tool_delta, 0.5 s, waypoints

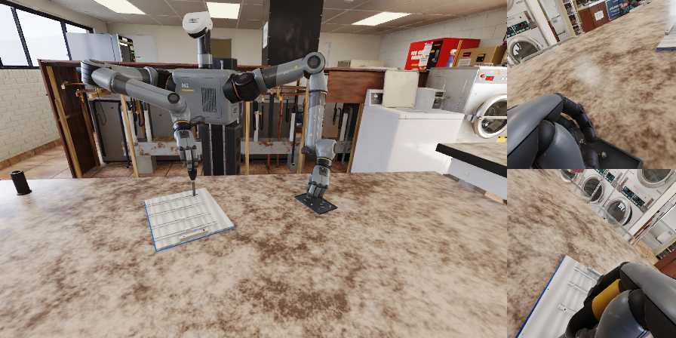R -232 340 848, 3 100 -3, 34 -4 -94, 27, tips 17 27 123, 26 70 124, 6 70 124, -14 42 56. L 232 463 830, -29 96 1, 8 2 100, 1, tips 17 -34 107, 25 -59 109, 6 -44 75, -13 -40 66. Base. Camera 1245, 1 38 92, 100 -2 0

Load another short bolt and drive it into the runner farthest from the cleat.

R499500504500500500485t504534486i500484495m499483493r500500500 L500500500t500500500i500500499m500500500r500500500
